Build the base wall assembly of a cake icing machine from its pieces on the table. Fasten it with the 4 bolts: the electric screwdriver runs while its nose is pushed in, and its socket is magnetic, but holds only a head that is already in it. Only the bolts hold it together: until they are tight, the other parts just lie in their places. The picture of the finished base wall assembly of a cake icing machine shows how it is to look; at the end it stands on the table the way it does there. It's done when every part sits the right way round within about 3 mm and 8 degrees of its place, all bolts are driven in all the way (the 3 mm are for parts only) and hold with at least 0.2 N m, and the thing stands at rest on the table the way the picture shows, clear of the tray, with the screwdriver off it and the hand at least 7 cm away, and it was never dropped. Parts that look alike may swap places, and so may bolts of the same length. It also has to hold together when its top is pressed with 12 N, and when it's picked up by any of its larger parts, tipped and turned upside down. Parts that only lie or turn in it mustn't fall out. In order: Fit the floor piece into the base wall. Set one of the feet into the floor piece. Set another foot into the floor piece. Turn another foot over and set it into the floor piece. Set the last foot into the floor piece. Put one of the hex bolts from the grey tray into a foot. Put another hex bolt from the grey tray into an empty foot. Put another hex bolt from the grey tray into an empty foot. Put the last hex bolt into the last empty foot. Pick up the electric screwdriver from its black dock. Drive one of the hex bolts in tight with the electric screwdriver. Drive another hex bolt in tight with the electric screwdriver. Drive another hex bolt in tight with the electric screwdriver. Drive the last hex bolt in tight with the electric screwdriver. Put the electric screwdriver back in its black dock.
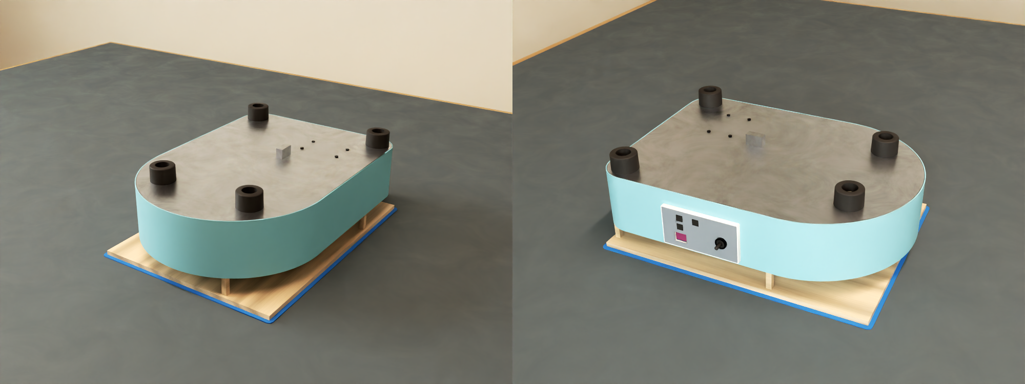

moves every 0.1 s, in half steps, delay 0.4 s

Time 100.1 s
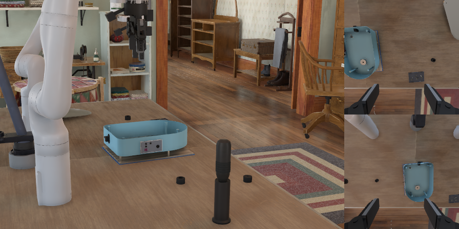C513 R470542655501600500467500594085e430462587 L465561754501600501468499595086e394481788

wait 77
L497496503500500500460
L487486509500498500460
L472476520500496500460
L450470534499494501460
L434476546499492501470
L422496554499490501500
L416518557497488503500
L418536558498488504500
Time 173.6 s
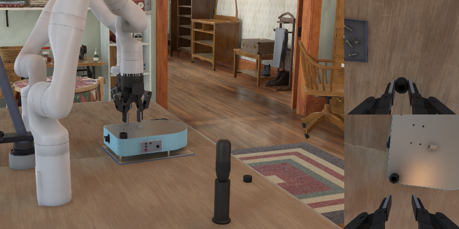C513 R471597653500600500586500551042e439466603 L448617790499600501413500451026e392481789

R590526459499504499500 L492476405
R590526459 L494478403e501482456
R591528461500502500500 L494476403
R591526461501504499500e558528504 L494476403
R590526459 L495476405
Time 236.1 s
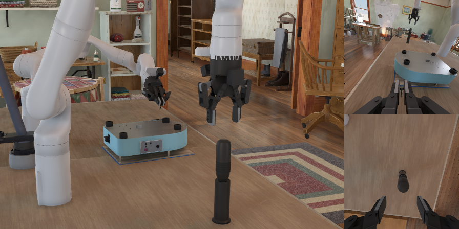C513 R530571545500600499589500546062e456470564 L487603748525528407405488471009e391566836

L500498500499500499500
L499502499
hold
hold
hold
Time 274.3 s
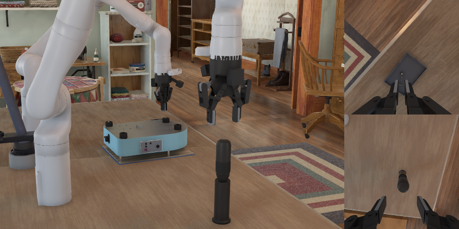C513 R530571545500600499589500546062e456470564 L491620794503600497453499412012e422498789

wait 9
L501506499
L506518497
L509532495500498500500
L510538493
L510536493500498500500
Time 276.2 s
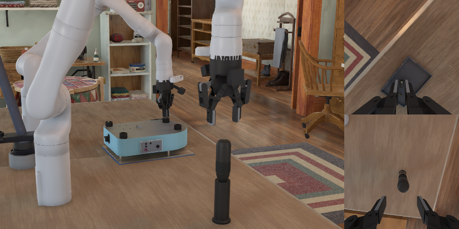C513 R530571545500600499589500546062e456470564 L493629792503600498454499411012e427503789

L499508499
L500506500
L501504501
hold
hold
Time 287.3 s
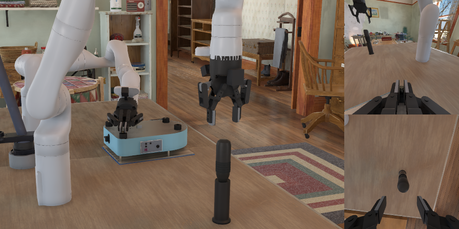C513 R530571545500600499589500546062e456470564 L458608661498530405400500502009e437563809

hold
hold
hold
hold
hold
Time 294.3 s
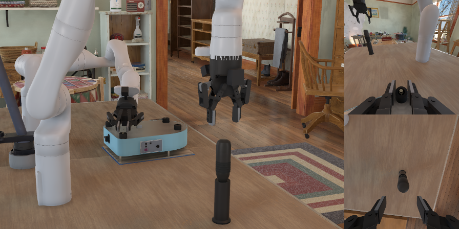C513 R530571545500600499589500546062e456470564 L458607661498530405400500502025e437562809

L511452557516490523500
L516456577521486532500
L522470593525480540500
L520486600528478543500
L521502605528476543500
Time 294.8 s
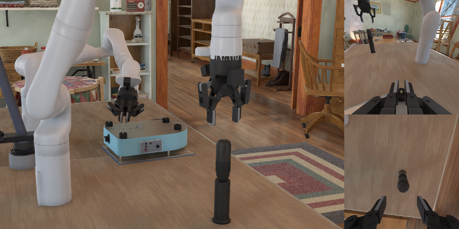C513 R530571545500600499589500546062e456470564 L459598668499537407401490498012e431543811

L521510605529472541500
L523518603529470538500
L522520602528468537500
L521524605528466537500
L522526602528466534500
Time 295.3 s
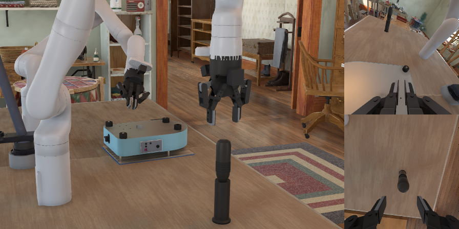C513 R530571545500600499589500546062e456470564 L464594695500559419414458470012e414509807

L522528602528464531500
L521526605530462530500
L520524606530460527500
L520524606530458524500
L520526606529456523500
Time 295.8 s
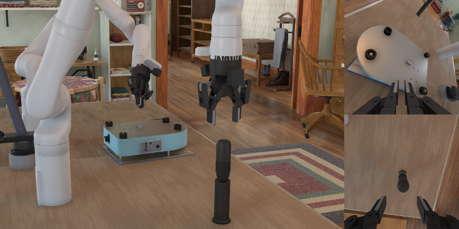C513 R530571545500600499589500546062e456470564 L470600722501577436446447435012e408493795

L521526605529456520500
L519526604529454520500
L520526603529454517500
L520528606528454513500
L521528605528452510500
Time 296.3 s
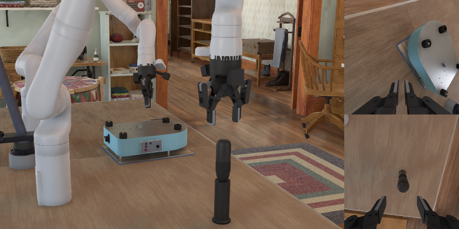C513 R530571545500600499589500546062e456470564 L476607750504591459489459409012e410486784

L522528602528452507500
L521530595527456506500
L517530590524458503500
L517530584523460501500
L515526573521468500500
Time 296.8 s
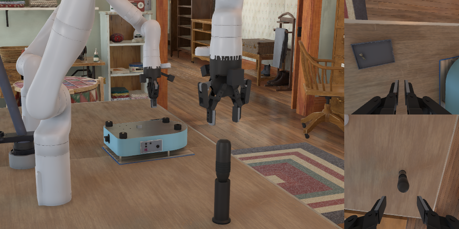C513 R530571545500600499589500546062e456470564 L481613778505598483535482408012e416486776

L510522553516476499500
L506514530510486499500
hold
hold
L500500500
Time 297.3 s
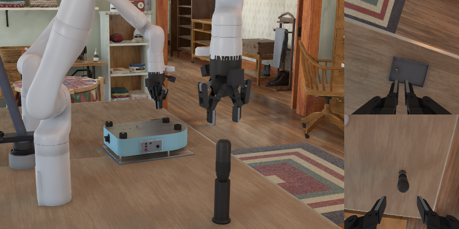C513 R530571545500600499589500546062e456470564 L485620798507600503563498423012e424490772

L501500501
hold
hold
hold
hold
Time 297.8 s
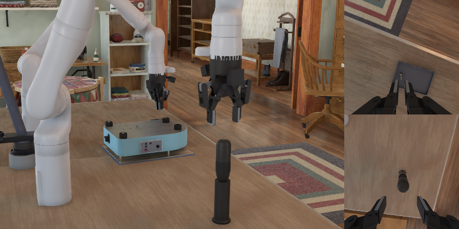C513 R530571545500600499589500546062e456470564 L485620800507600505565499424012e425490771

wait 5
L501504501
L504516504
L507530507
L508538509
L508538509
L504530504
L501522501
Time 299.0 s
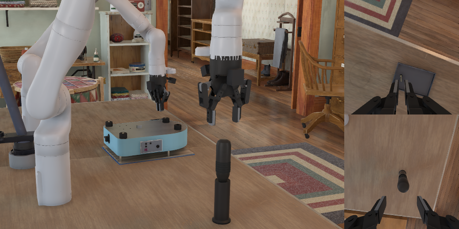C513 R530571545500600499589500546062e456470564 L486624801506600505565499424012e427492773

L501512501
L500510500
L500506500
L500506500
L500506500
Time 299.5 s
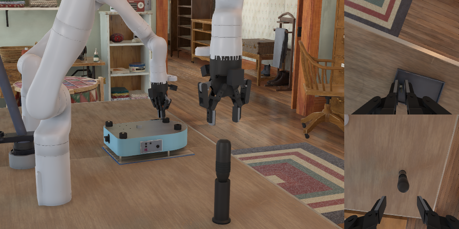C513 R530571545500600499589500546062e456470564 L487631802506600505565499424012e431497775

L500506500
hold
hold
hold
hold
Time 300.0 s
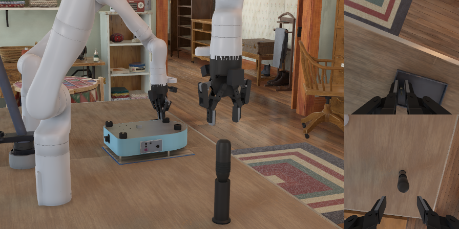C513 R530571545500600499589500546062e456470564 L487632802507600505565500424012e431497775

hold
L500504500500500500495
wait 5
L499504499499500501497
hold
hold
hold
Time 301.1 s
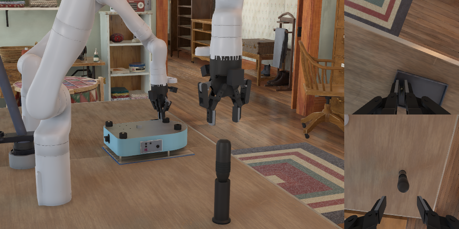C513 R530571545500600499589500546062e456470564 L488633802507600505565500424009e431497775

hold
L499502499
L499492499
L499478499
L503464492496506498500
L505456482492516500500
L508452461486530502500
L511444444479540500500
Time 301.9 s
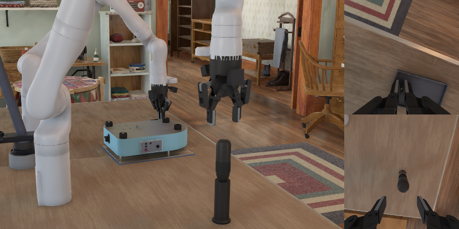C513 R530571545500600499589500546062e456470564 L487632802506600505565500424009e430497774

L513448434476548497500
L514460431472552496500
L515468424469554493500
L515470430469552490500
L515472427470552487500
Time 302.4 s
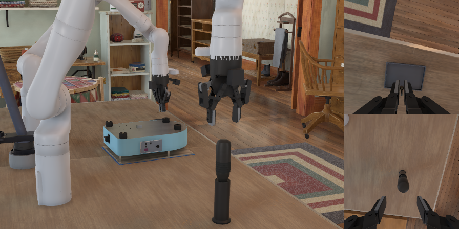C513 R530571545500600499589500546062e456470564 L489618792506599491544489411009e423493779

L514476426470552484500
L512478424468550480500
L514478426469548477500
L515478427469546474500e505548547
L514478426469546474500
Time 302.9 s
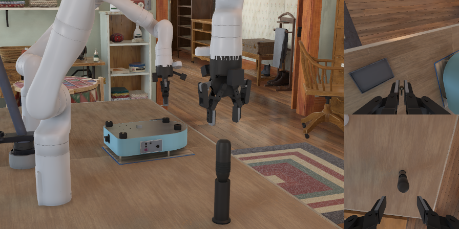C513 R530571545500600499589500546062e456470564 L493610773503593464495464407009e422499790

L514478428469544471500
L512478427468542467500
L514480428468538464500
L514482426469536463500
L515484427470534460500
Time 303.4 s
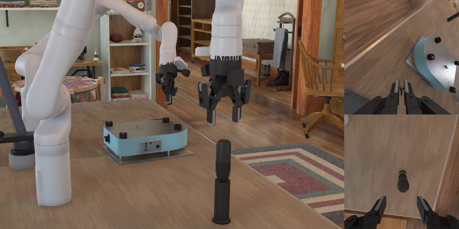C513 R530571545500600499589500546062e456470564 L497603753501579439447448432009e423511800

L515486430468532459500
L514490431467530457500
L514492428468528456500
L512500433470524457500
L512506438472518460500
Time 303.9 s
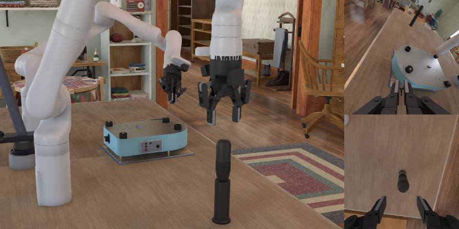C513 R530571545500600499589500546062e456470564 L501598733500559419413460471009e427527808

L510514454479512471500
L505512466486508478500
L501508483492504488500
hold
hold
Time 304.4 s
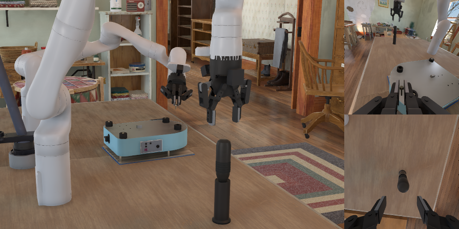C513 R530571545500600499589500546062e456470564 L504598716499535407400493499009e433549811

hold
hold
hold
hold
hold
hold
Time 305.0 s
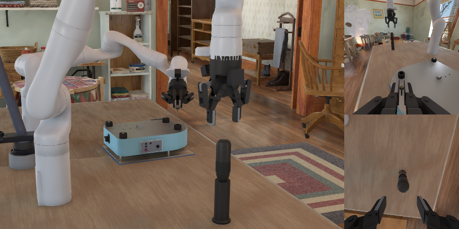C513 R530571545500600499589500546062e456470564 L504599712498531405400500502009e433553811

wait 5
L500500494
L501500480
L499500460
L499500436
L501502424
L500502419
L501504432
L500508452
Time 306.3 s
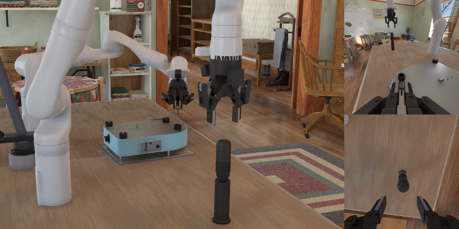C513 R530571545500600499589500546062e456470564 L504599706498531405400500502009e436552809

L500516473
L500522494
L499524501
L498518504
L500512506
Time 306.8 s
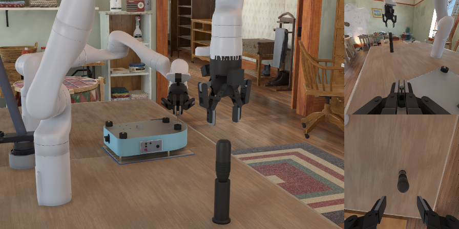C513 R530571545500600499589500546062e456470564 L504601689498531405400500502009e441553803

L501508504
L503508503
L501504501
hold
hold
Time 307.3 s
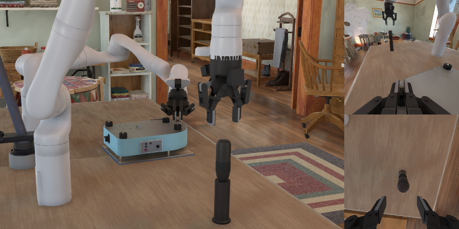C513 R530571545500600499589500546062e456470564 L504605689498531405400500502009e441556804

hold
L500500500
hold
L500504500
L500508500
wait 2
L500502500
hold
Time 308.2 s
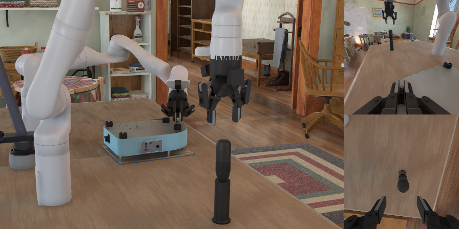C513 R530571545500600499589500546062e456470564 L504607689498531405400500502009e442557804

hold
hold
hold
hold
L501500499
hold
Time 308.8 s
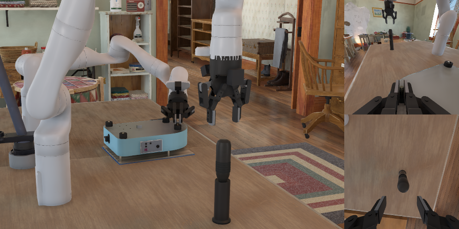C513 R530571545500600499589500546062e456470564 L504608689498531405400500502009e442557804

hold
hold
hold
hold
L500500500500500500505
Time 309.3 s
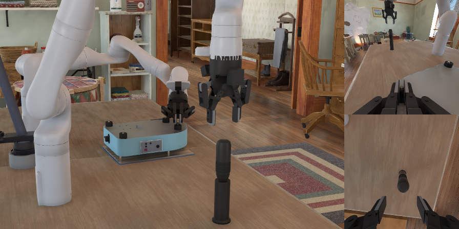C513 R530571545500600499589500546062e456470564 L504608689498531405400500502009e442558803

hold
hold
hold
L500498500500500500511
L500496500
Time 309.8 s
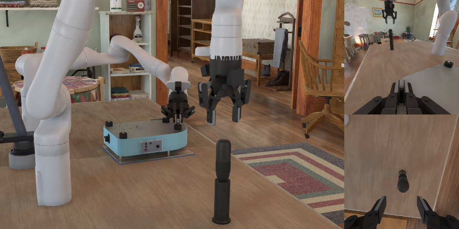C513 R530571545500600499589500546062e456470564 L504608689498531405400500502009e442558803

hold
hold
hold
hold
hold
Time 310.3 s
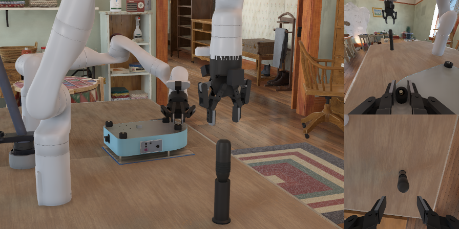C513 R530571545500600499589500546062e456470564 L504607689498531405400500502024e442557803

hold
hold
hold
hold
hold
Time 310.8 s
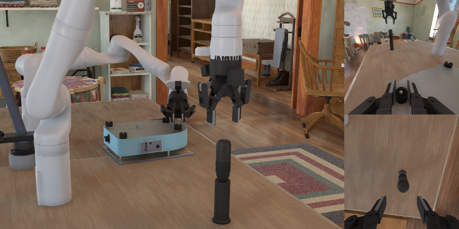C513 R530571545500600499589500546062e456470564 L504607689498531405400500502024e442557803

hold
hold
hold
hold
hold
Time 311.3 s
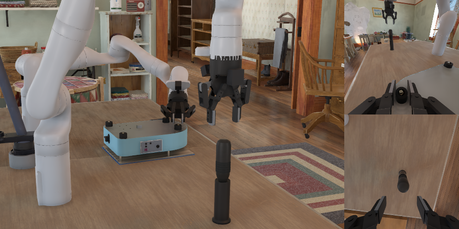C513 R530571545500600499589500546062e456470564 L504607689498531405400500502024e442557803

hold
hold
hold
hold
hold
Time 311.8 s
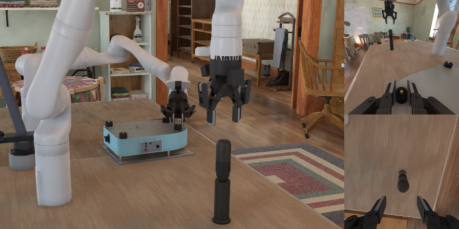C513 R530571545500600499589500546062e456470564 L504607689498531405400500502024e442557803

hold
hold
hold
hold
hold
